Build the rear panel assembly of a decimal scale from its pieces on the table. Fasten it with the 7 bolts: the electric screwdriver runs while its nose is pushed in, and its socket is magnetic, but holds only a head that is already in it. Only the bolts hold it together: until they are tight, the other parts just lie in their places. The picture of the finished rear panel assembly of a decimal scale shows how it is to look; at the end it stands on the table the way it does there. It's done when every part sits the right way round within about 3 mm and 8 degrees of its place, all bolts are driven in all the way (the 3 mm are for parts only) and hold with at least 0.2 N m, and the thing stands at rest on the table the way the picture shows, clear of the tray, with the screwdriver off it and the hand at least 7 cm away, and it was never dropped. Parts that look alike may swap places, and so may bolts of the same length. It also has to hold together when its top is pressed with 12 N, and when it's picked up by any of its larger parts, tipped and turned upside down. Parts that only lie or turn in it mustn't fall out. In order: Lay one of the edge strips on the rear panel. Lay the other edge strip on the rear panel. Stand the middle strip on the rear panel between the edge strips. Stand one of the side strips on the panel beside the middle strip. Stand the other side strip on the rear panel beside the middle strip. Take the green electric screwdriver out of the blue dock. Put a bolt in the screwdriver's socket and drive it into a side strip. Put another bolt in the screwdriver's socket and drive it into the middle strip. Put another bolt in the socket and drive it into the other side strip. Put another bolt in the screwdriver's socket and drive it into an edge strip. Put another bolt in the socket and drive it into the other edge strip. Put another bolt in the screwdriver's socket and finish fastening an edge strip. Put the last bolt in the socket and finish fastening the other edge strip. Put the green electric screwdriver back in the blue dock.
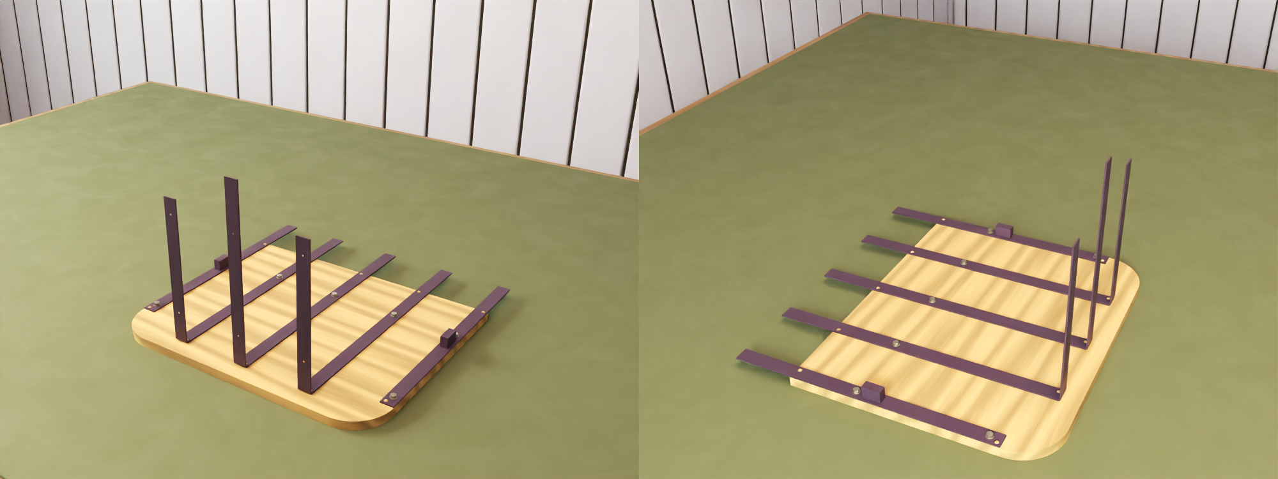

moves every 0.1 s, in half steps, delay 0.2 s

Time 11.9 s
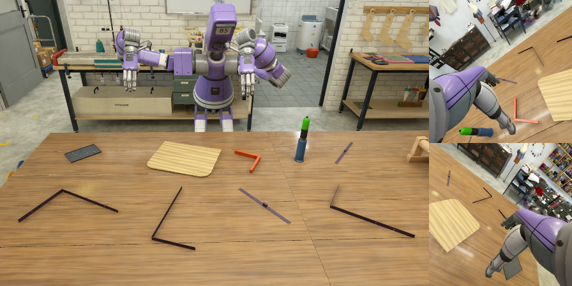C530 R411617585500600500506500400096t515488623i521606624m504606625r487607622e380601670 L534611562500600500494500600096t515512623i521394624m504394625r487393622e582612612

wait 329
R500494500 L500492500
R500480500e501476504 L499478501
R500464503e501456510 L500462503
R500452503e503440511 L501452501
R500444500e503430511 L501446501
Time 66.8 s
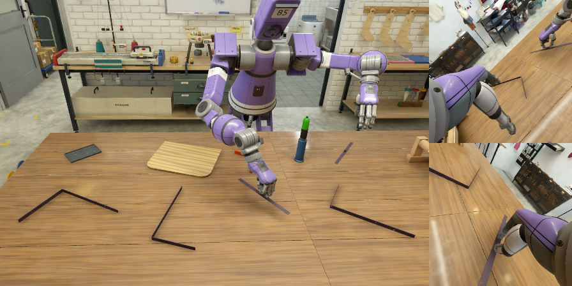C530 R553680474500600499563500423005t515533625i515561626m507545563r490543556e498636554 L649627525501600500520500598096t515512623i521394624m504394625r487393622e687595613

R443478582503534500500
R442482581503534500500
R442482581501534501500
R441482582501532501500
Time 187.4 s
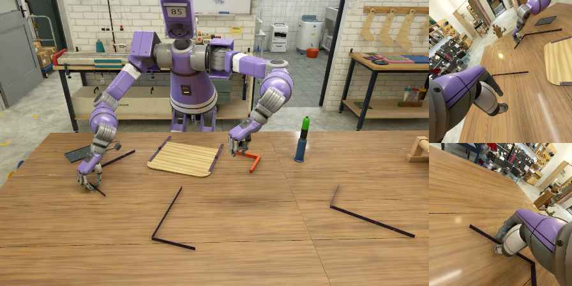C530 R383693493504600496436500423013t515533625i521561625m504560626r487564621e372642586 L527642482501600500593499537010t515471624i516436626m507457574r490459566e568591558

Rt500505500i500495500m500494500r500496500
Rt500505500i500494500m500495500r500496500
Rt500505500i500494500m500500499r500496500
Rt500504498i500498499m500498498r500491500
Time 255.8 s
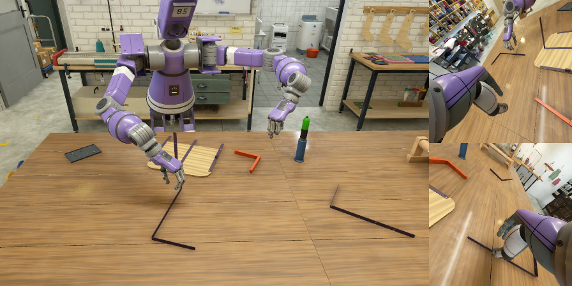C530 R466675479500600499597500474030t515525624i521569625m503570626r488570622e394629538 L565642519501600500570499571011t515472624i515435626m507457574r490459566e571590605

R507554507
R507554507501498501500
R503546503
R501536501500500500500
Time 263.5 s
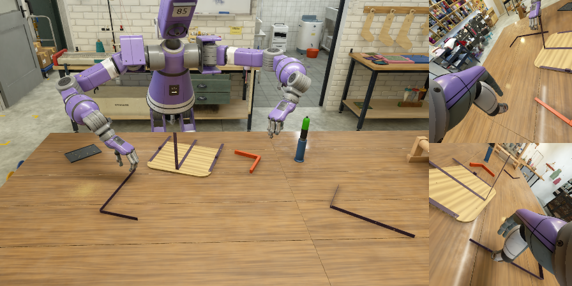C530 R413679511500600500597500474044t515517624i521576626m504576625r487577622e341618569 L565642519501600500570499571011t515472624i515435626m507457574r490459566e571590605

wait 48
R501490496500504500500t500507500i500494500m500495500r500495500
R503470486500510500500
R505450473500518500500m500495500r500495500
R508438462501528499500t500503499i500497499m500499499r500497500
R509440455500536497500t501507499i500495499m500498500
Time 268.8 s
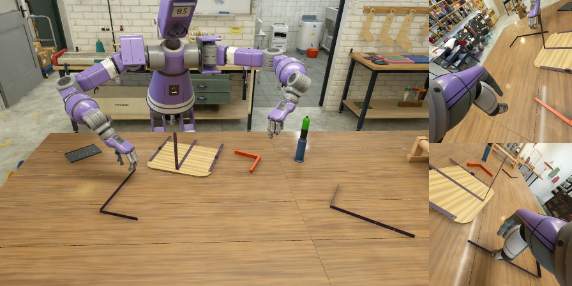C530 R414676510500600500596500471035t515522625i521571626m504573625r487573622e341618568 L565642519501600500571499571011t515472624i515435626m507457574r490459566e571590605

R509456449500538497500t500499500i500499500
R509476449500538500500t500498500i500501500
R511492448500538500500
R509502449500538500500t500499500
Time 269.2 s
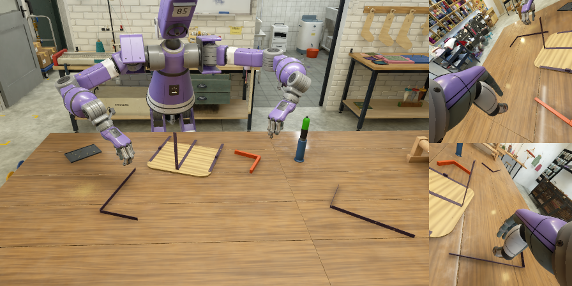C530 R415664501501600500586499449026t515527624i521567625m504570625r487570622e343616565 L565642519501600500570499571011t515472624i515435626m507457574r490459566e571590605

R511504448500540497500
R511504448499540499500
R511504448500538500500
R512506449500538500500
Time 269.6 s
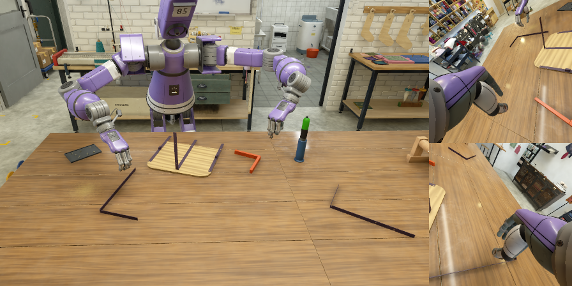C530 R417664490502600501568499427030t515524624i521569625m504569625r487570622e348621560 L565642519501600500570499571011t515472624i515435626m507457574r490459566e571590605

R511506451499538499500
R511508451499540499500
R509506449500538500500
R509506449500538500500
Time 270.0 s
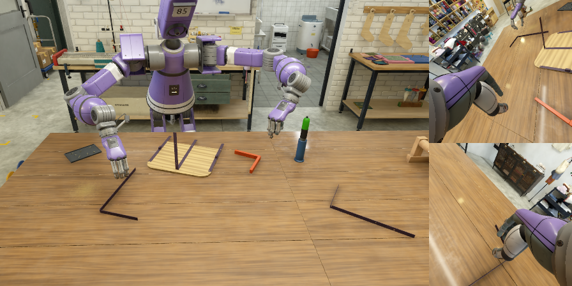C530 R420665479503600500545499411030t515524624i521569625m504569625r487570622e356625554 L565642519501600500570499571011t515472624i515435626m507457574r490459566e571590605

R509504449500538500500
R511506451500538500500
R512508449500538500500
R511516451500538500500
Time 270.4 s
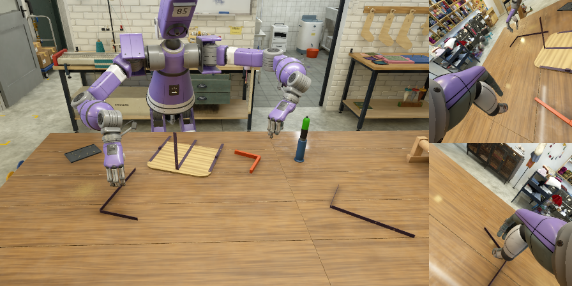C530 R422666468504600500517499402030t515524624i521569625m504569625r487570622e367628548 L565642519501600500570499571011t515472624i515435626m507457574r490459566e571590605

R511530451500538500500
R509538458500532500500
R506536469497524500500
R503528480497516500500
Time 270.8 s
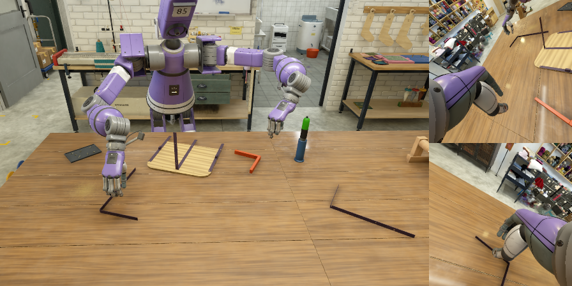C530 R424670457505600500489500401030t515524624i521569625m504569625r487570622e380630542 L565642519501600500570499571011t515472624i515435626m507457574r490459566e571590605

R502516490
hold
hold
hold
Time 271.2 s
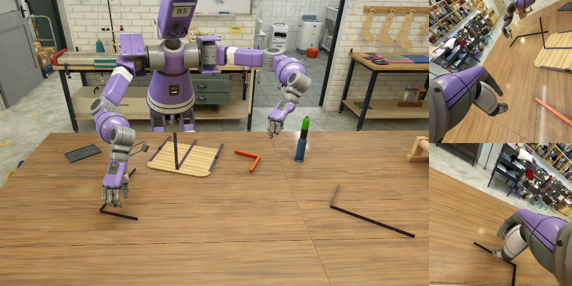C530 R425675452505600499476500403030t515524624i521569625m504569625r487570622e387631540 L565642519501600500570499571011t515472624i515435626m507457574r490459566e571590605

hold
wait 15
R503514500e501498499
R503532500
R503546500
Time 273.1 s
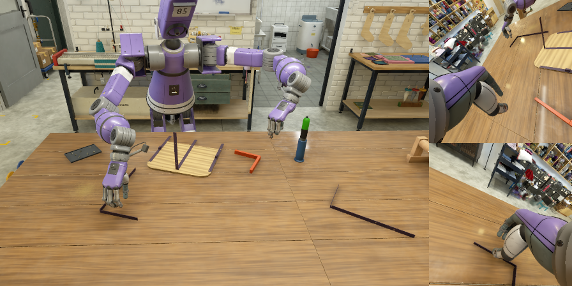C530 R425676452505600498477500403030t515524624i521569625m504569625r487570622e387631540 L565642519501600500570499571011t515472624i515435626m507457574r490459566e571590605

R506552500
R506550500
R504540501
R501532501
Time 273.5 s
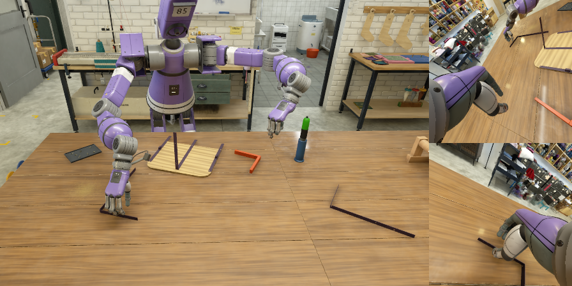C530 R426686452505600499477500403030t515524624i521569625m504569625r487570622e389633541 L565642519501600500570499571011t515472624i515435626m507457574r490459566e571590605

R501530501
R500520500
R500508500
hold
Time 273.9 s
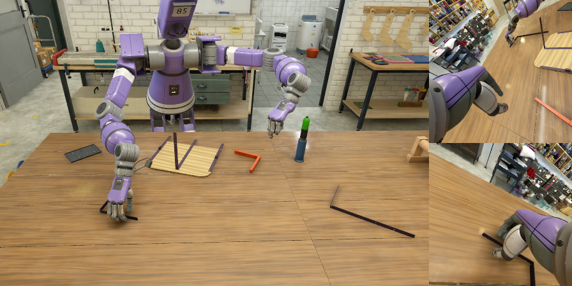C530 R427692452505600499477500403030t515524624i521569625m504569625r487570622e392635542 L565642519501600500570499571011t515472624i515435626m507457574r490459566e571590605

Rm500498500r500498500
Rt500504500i500496500m500495500r500495500
Rm500495500r500495500
Ri500496500m500495500r500495500
Rt500503500i500496500m500495500r500495500
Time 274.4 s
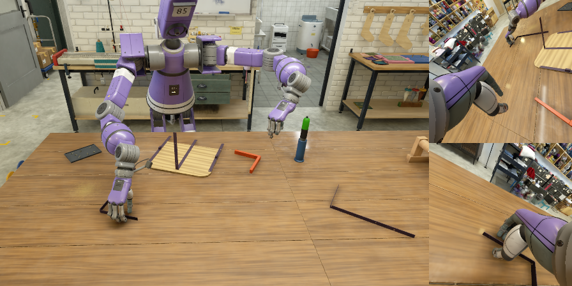C530 R427693452505600498477500403027t515525624i521568625m504567625r487568622e392635542 L565642519501600500570499571011t515472624i515435626m507457574r490459566e571590605

Rt500503500i500496500m500495500r500495500
Rt500503500i500496500m500495500r500495500
Rt500503500i500496500m500495500r500495500
Rt500503500i500496500m500495500r500495500
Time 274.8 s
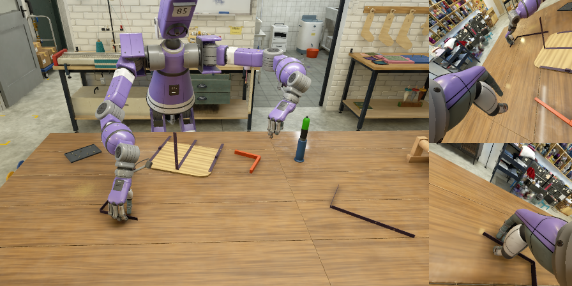C530 R427693452505600498477500403017t515530624i521562625m504561625r487561622e392635542 L565642519501600500570499571011t515472624i515435626m507457574r490459566e571590605

Rt500504500i500496500m500495500r500495500
Rt500504500i500496500m500499499r500494500
Rt500504500i500495500
Rt500504500i500495500m500502500r500499500
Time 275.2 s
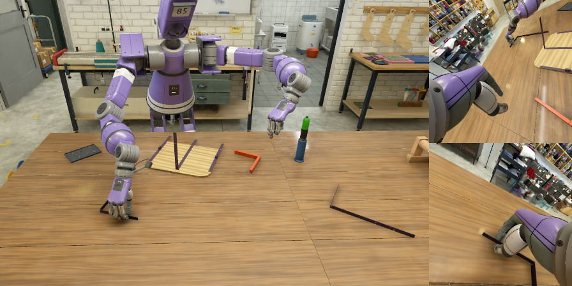C530 R427693452505600498477500403008t515533624i521557625m504555626r487555622e392635542 L565642519501600500570499571011t515472624i515435626m507457574r490459566e571590605

Rt500504500i500496500
Rt500501500i500498500r500499499
Rt500504499i500498499m500499500
Rt500508497i500496498m500497499
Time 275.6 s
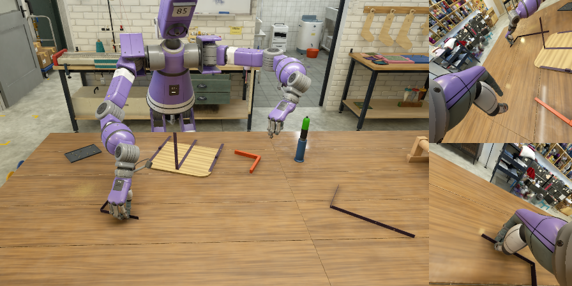C530 R427693452505600498477500403002t515537624i521552626m504556625r487552622e392635542 L565642519501600500570499571011t515472624i515435626m507457574r490459566e571590605

Rt501511496i499494497m500497498r501498499
hold
Rt501510497i499493498m500498500
Rm500498500
hold
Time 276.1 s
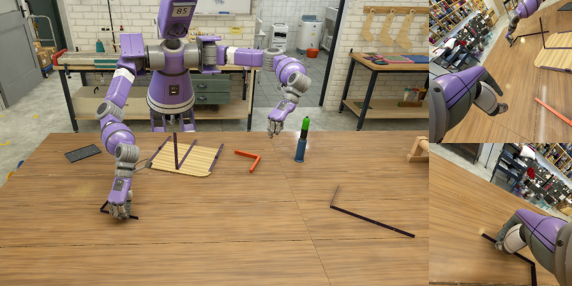C530 R427693452505600498477500403000t515539624i520551625m504553624r488552622e392635542 L565642519501600500570499571011t515472624i515435626m507457574r490459566e571590605

Ri500492497
Rt501511496
Ri500493497
Rm500498499
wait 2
R499496499500500497500
R496490499499500490500
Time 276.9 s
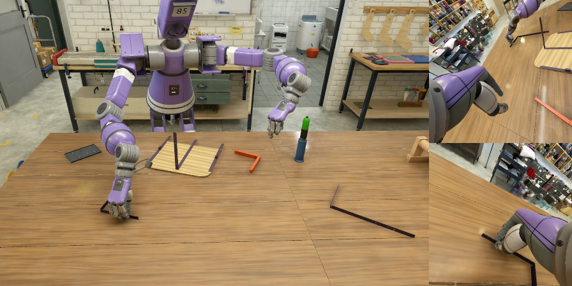C530 R427693452505600498477500403000t515539624i521551625m504552624r488552622e392635542 L565642519501600500570499571011t515472624i515435626m507457574r490459566e571590605

R492482500496500482500
R489476503493500473500
R486470503493500467500
R484468504492500466500r500499499
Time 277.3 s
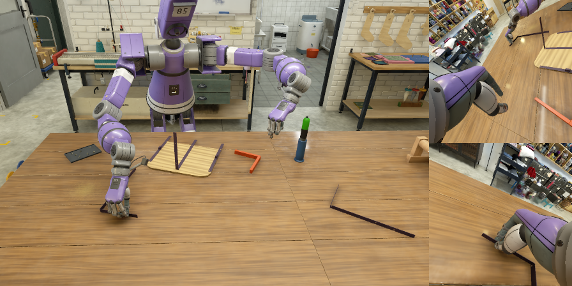C530 R426690452514599496477500403000t515539624i521551625m504552624r488552622e389636543 L565642519501600500571499571011t515472624i515435626m507457574r490459566e571590605

R482468504491500464500
R480472505492500463500t501510497m501498499e447502526
R476472507491500462500
R474474505491500462500
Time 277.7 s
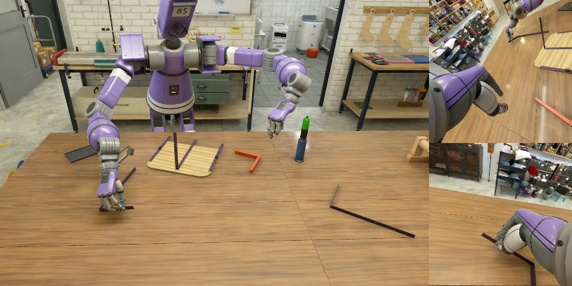C530 R423683452539592490477500403000t515539624i521551625m504552624r488552621e378637548 L565642519501600500570499571011t515472624i515435626m507457574r490459566e571590605

R473476507492500463500
R473478507492500463500r500499500
R472480508492500463500
R469482508492500463500m500497498
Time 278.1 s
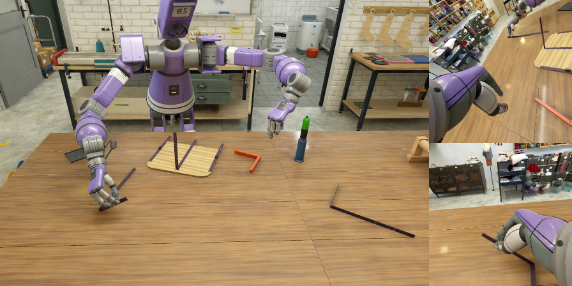C530 R419677454562577485477500403000t515539624i522551625m505552624r488552621e369638554 L565642519501600500570499571011t515472624i515435626m507457574r490459566e571590605

R466484508492500463500t502510496
R466488508492500463500
R467490507492500463500m500498499
R467492507491500462500
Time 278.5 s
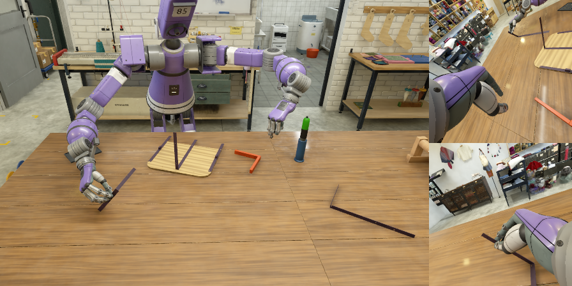C530 R413672455580557481477500403000t516539624i522551625m505552624r487552621e363639560 L565642519501600500570499571011t515472624i515435626m507457574r490459566e571590605

R466494508491500462500
R466496508491500464500
R466492508491500464500
R466484511491500462500
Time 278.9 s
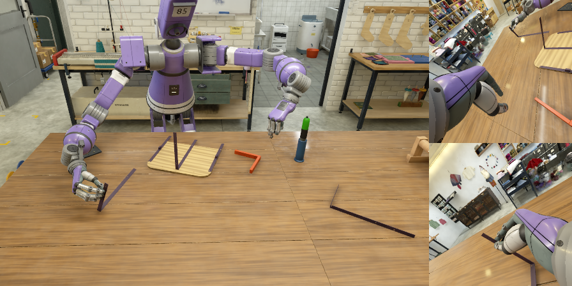C530 R406669457592532478476500403000t516539624i522551625m505552624r487552621e366646564 L565642519501600500570499571011t515472624i515435626m507457574r490459566e571590605

R467468509491498462500
R469454508492496466500
R484432507495490474500m500497499
R507414507499482487500
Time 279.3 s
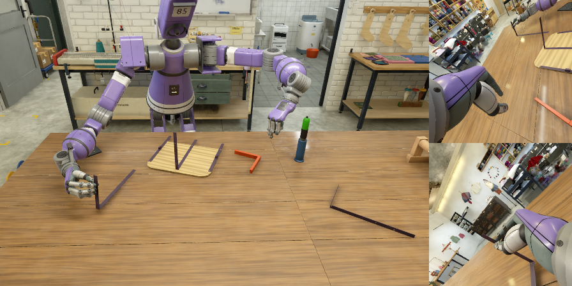C530 R399663459597504477477500403000t516539624i521550625m505552624r487553622e371649564 L565642519501600500570499571011t515472624i515435626m507457574r490459566e571590605

R527402508500480494500i499495498e466476497
R537402512500482500500
R542406515500484500500m500497498
R545408515500486500500
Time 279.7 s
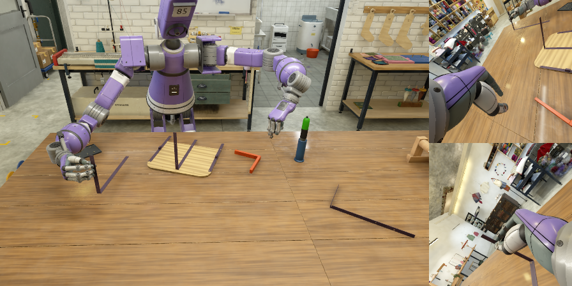C530 R401645461599495489489500401000t516539624i521550625m504552624r487553622e367646563 L565642519501600500570499571011t515472624i515435626m507457574r490459566e571590605

R552412516500486500500
R558414519500486500500
R565420521500486500500
R570430524500486500500
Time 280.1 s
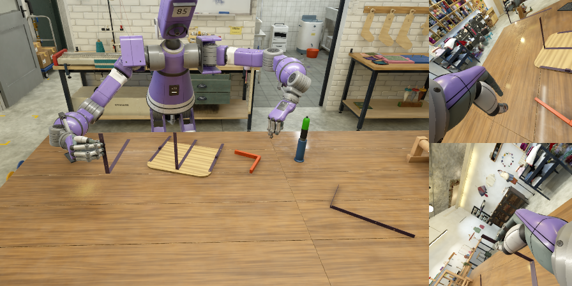C530 R412625465600495499499500400000t515539624i521550625m504552624r487553622e362642563 L565642519501600500571499571011t515472624i515435626m507457574r490459566e571590605

R579444527501486499500e497482486
R589458531501486499500
R593474533500486500500
R597488534500486500500
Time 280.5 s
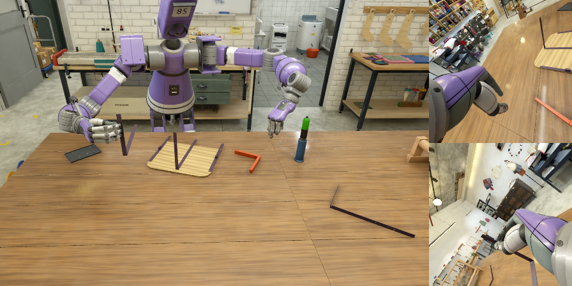C530 R428611470599495510510500400000t515539624i521550625m504552624r487553622e361637560 L565642519501600500571499571011t515472624i515435626m507457574r490459566e571590605

R597498534500488500500
R596500536500488500500
R594500534500488500500
R582498530500492500500e526500483
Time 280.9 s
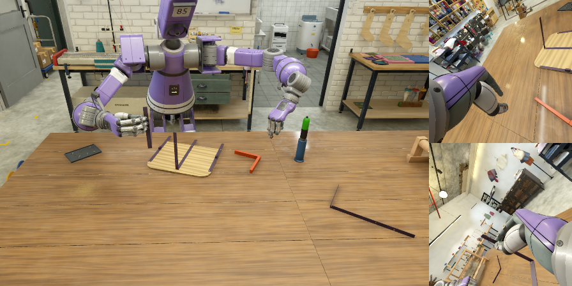C530 R448609478598495519519500402000t515539624i521550625m504552624r487553622e365638556 L565642519501600500570499571011t515472624i515435626m507457574r490459566e571590605

R565500524500494500500
R548500518500494500500
R528502509
Rr501497499
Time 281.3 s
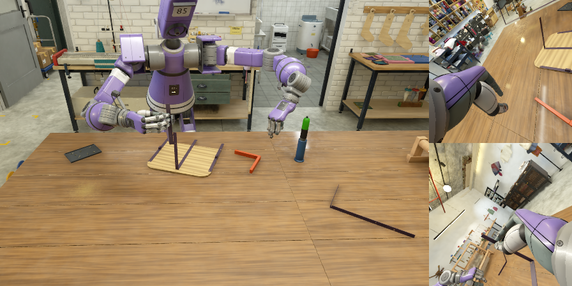C530 R465609484597495526526499403000t515539624i521550625m504552624r487553622e371639553 L565642519501600500571499571011t515472624i515435626m507457574r490459566e571590605

hold
hold
hold
hold
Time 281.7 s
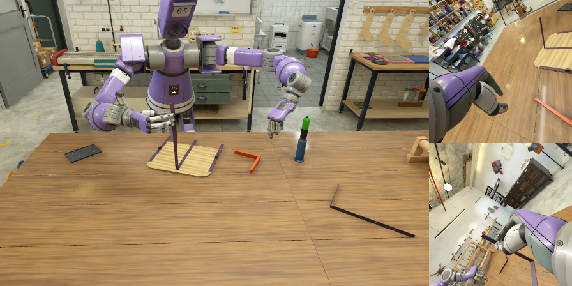C530 R467609485596495526526499404000t516539624i521550625m504552624r488553622e373639552 L565642519501600500571499571011t515472624i515435626m507457574r490459566e571590605

Rm500496498
hold
B499501499
Rr500498499 B497504494
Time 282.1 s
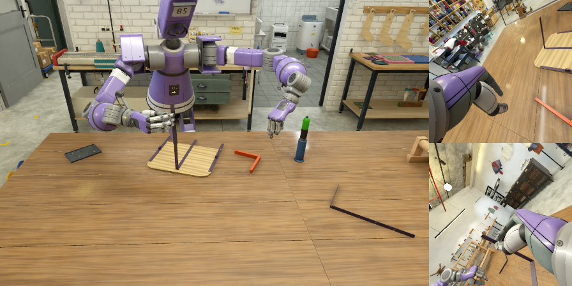C530 R467609485596495526526500404000t516539624i521550625m504552624r488553622e373639552 L565642519501600500571499571011t515472624i515435626m507457574r490459566e571590605

B494510487
B490515480
B487521473
B484525467
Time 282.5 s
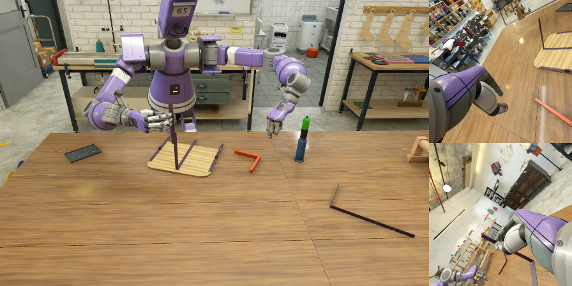C530 R465609486597495524524500403000t515539624i521550625m504552624r488553622e373639555 L563642518501600501572499569011t515472624i515435626m507457574r490459566e572590604

B482529461
Rt502510497 B480532457
B479535454
B478537451
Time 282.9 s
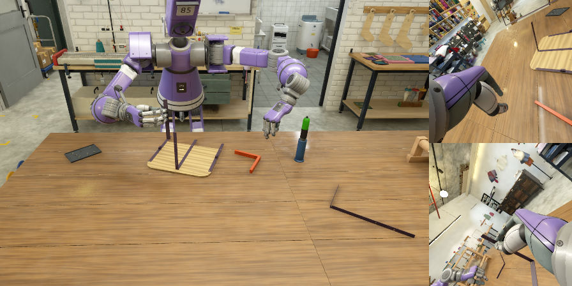C530 R459609495599495514514500401000t515539624i521550625m504552624r488553622e374639572 L560642517501600500579499561011t515472624i515435626m507457574r490459566e577590601

B477538451
B477538451
B478537451
B479535452
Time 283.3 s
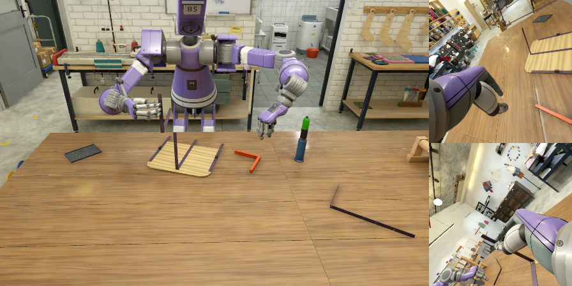C530 R451609508600495499499500400000t515539624i521550625m504552624r488553622e379639596 L555642515501600500587499549011t515472624i515435626m507457574r490459566e583590596

B479534454
B481531459
B483527464
Ri500496499 B486523470
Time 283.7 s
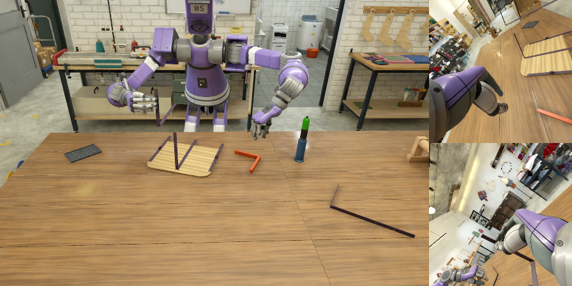C530 R446609521599495485485500401000t515539624i521550625m504552624r488553622e386639619 L549642513501600500593499536011t515472624i515435626m507457574r490459566e589590589

B488518476
B492512483
Ri499495498 B495507490
hold
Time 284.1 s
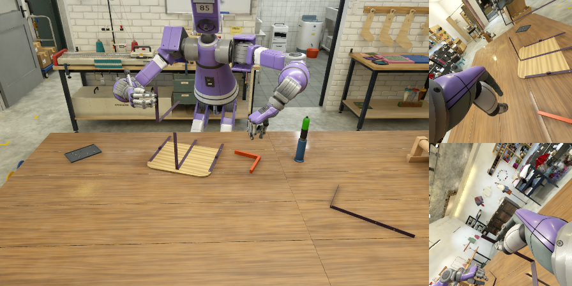C530 R444609530597495477477500403000t516539624i521550625m504552624r488553622e393639633 L546642513501600500596499528011t515472624i515435626m507457574r490459566e592590585

hold
hold
Ri500496498
hold
